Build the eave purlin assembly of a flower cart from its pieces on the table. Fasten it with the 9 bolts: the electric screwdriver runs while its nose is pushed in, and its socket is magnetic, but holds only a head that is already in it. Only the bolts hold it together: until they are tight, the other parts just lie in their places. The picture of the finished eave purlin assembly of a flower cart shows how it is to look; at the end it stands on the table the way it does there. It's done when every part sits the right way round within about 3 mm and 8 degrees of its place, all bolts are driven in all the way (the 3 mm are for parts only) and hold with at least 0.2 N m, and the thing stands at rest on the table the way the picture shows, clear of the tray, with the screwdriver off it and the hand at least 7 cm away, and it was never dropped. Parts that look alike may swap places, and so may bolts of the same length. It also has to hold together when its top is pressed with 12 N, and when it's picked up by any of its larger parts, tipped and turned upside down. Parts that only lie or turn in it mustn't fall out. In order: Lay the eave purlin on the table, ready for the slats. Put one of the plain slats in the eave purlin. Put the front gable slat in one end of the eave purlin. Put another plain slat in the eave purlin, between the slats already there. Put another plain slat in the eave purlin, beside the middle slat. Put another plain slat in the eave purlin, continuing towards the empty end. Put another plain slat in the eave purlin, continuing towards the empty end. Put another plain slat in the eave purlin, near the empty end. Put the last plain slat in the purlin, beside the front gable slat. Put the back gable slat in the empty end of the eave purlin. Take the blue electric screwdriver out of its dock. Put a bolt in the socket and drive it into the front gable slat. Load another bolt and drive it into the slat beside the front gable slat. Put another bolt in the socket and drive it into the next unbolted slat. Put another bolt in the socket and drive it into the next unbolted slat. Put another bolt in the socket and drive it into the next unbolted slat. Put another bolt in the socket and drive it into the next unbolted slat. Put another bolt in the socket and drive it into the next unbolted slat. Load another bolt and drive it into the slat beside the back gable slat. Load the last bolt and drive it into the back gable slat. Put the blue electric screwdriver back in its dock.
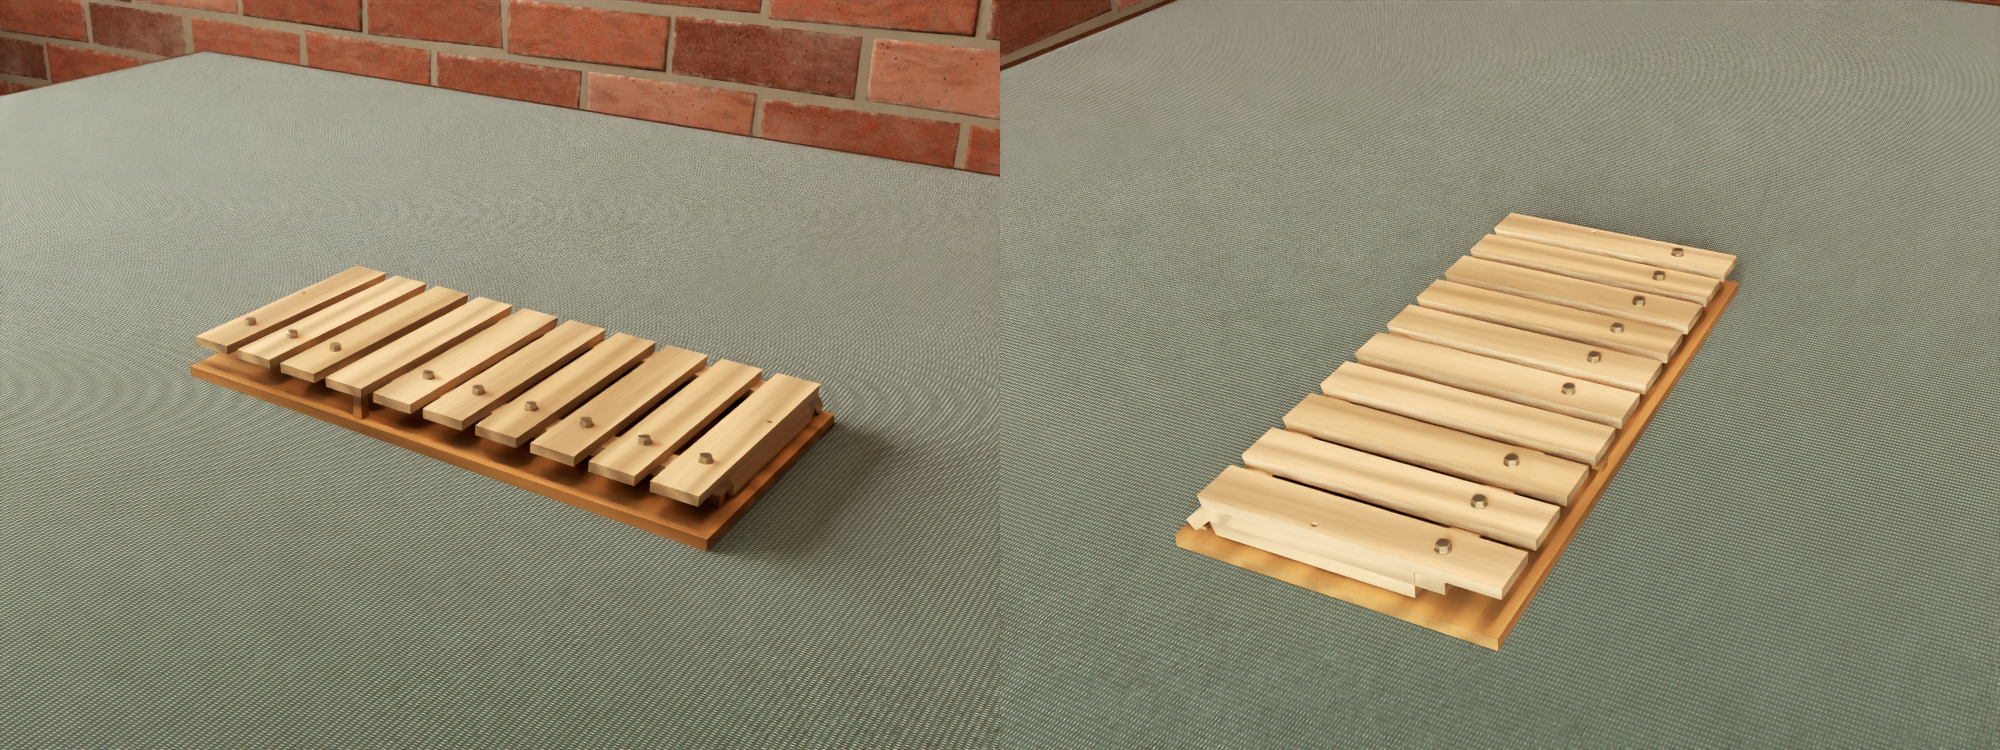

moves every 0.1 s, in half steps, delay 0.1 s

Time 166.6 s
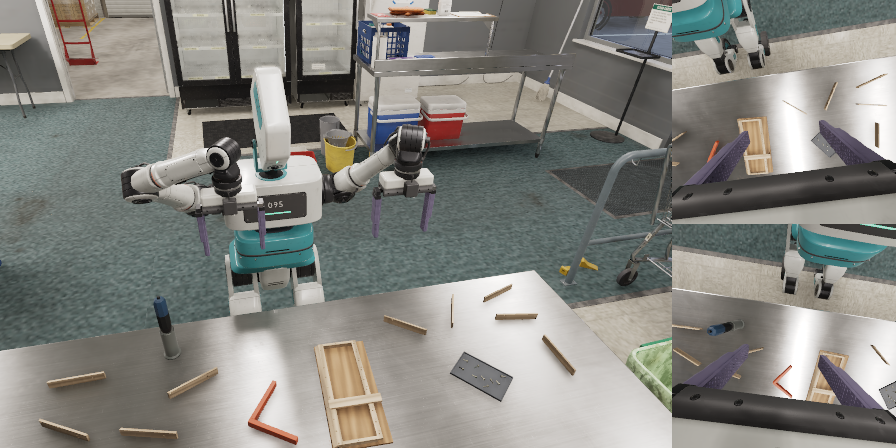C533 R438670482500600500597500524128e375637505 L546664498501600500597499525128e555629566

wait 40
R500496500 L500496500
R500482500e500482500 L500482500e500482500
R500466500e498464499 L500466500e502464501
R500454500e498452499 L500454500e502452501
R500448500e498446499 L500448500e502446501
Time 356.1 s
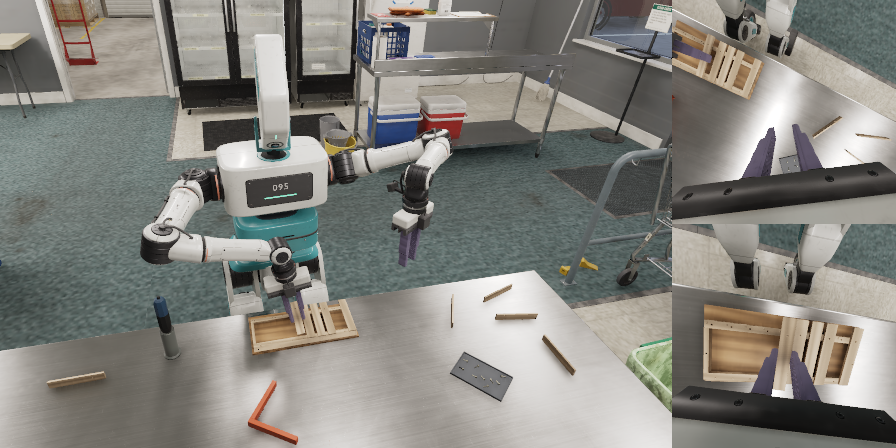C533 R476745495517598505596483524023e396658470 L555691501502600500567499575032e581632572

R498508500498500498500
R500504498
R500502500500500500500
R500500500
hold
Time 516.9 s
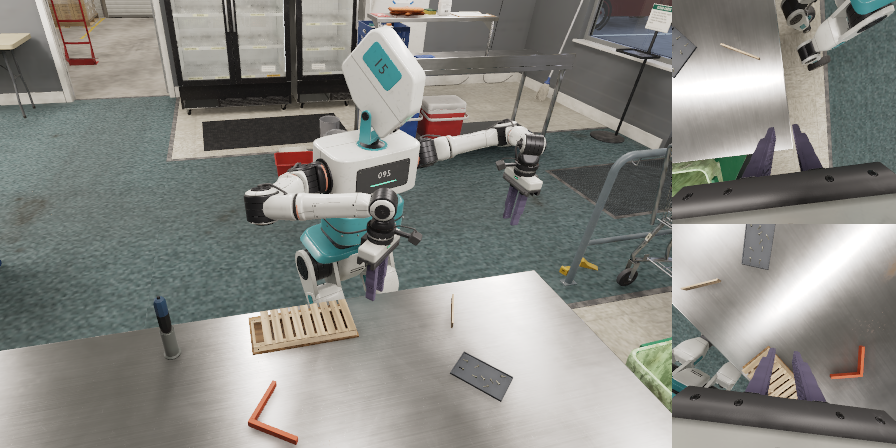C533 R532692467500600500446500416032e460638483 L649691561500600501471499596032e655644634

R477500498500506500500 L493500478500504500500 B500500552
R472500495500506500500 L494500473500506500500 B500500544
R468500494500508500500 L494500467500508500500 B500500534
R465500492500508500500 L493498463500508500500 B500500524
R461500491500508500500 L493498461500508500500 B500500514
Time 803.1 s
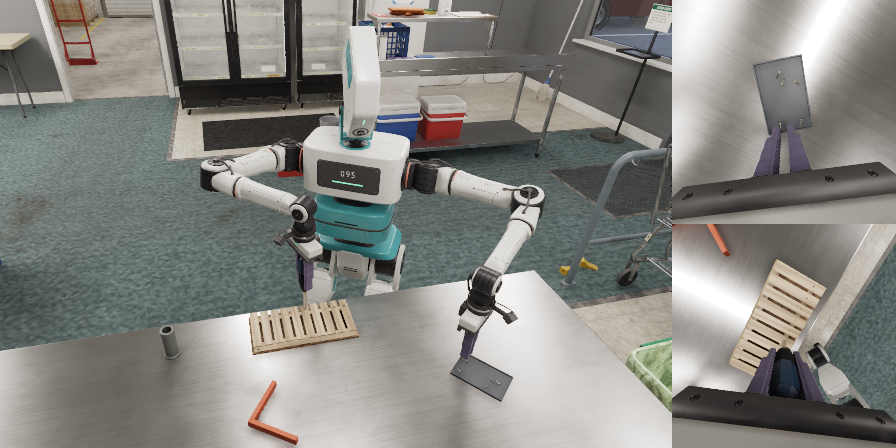C533 R481721507500600500445501583031e414648542 L599744465499600499438499422013e640654523

L501516504
L500512500
L500508500
hold
hold
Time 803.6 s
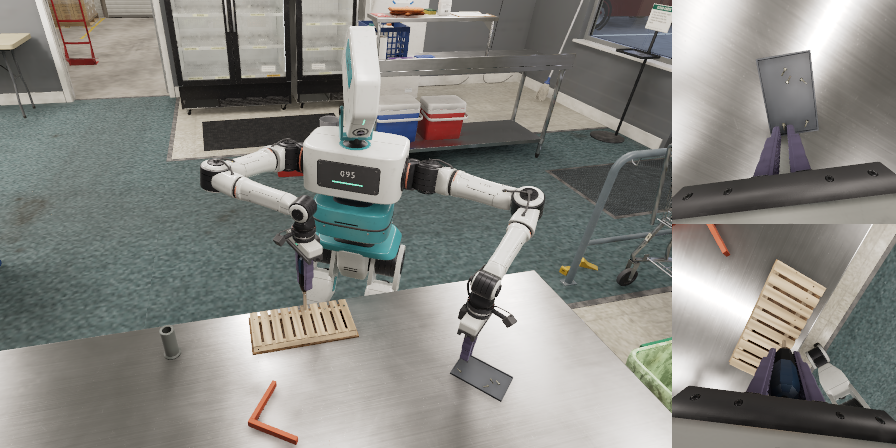C533 R481721507500600500445501583031e414648542 L599748466499600500440499420013e640655523

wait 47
L500502500
L500508498500502500500
L498512498500504500500
L498516500
L500516502
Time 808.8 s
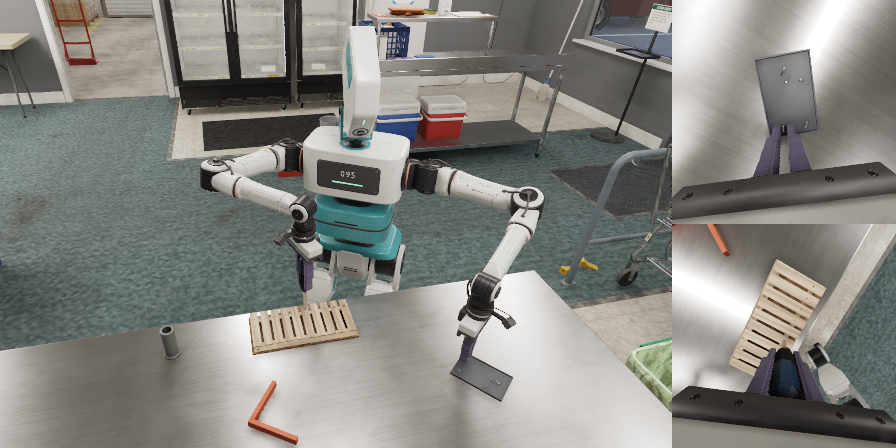C533 R481721507500600500445501583031e414648542 L599750466499600500438499421013e639655523

L502512500
L502508500
hold
hold
L502506500500502498487
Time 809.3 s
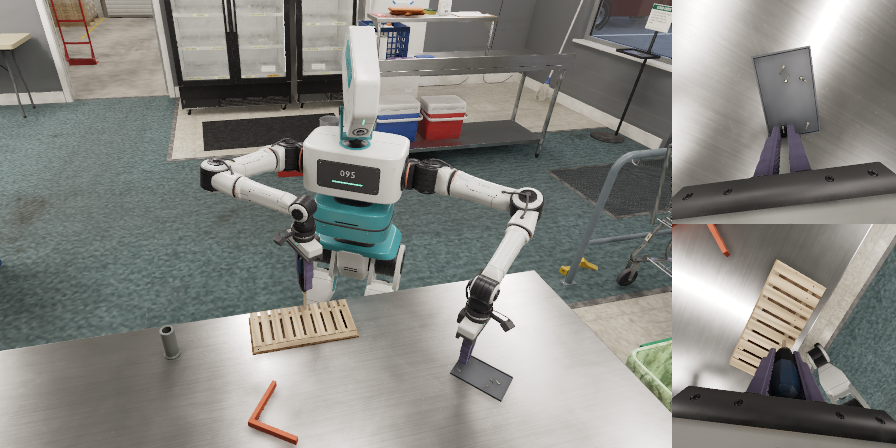C533 R481721507501600499445501583031e414648542 L599752466498600500438499421013e639655522

hold
L502506500498500500500
hold
hold
hold
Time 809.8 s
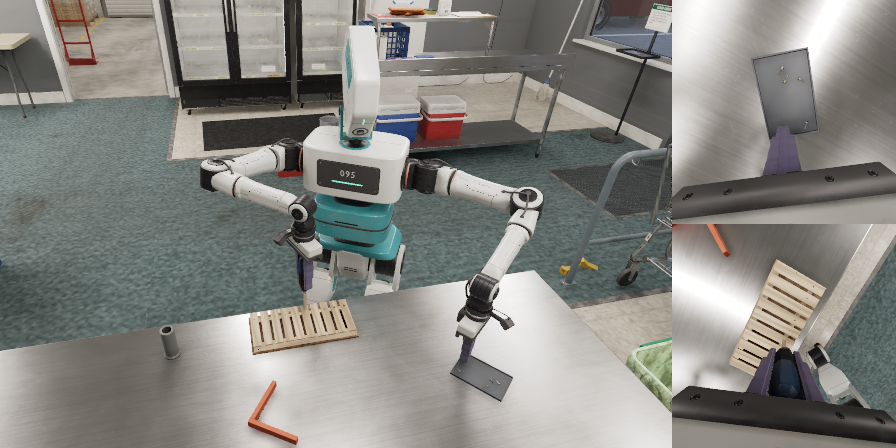C533 R481720507501600499445501583031e414648542 L599751466499600498438498422000e639655522

hold
L500502500500500500500
hold
hold
hold
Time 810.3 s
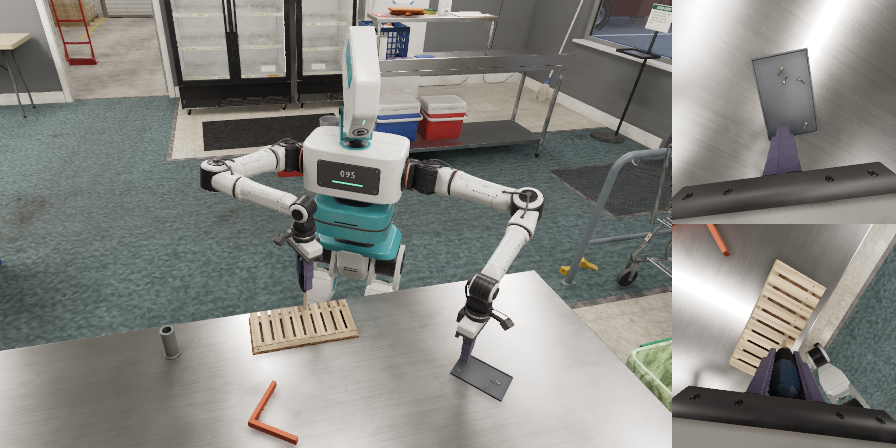C533 R481721507500600500445501583031e414648542 L599751466499600498438498422000e639655523

hold
L500502500500500500514
L500502500500500500513
hold
hold
